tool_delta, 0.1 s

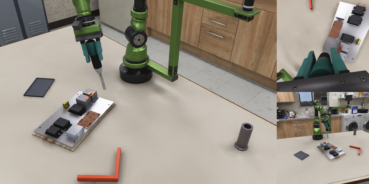R -169 504 908, 17 93 -31, -99 16 -5, 38. Camera 757, 0 59 81, 100 0 0

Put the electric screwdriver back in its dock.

R520473509514499488462
